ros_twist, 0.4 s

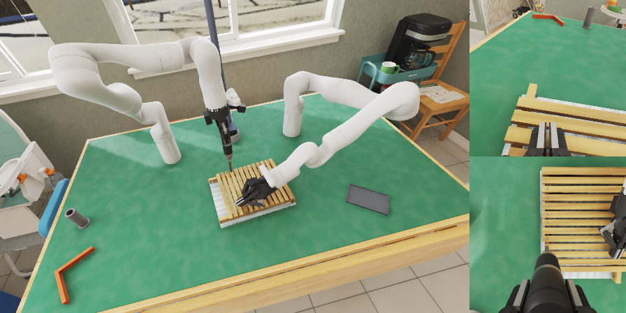R 283 -52 263, 1 6 -100, 100 7 1, 36. L 459 -41 69, 7 -86 -50, -98 -16 14, 3. Camera 908 -95 795, -69 8 -72, 21 97 -10

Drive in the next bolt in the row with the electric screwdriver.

right_twist: {linear: {x: 0.005, y: -0.033, z: 0.016}, angular: {x: 0.00, y: 0.00, z: 0.00}}
right_gripper: {position: 0.027}
left_twist: {linear: {x: 0.000, y: 0.000, z: 0.000}, angular: {x: 0.00, y: 0.00, z: 0.00}}
left_gripper: {position: 0.007}
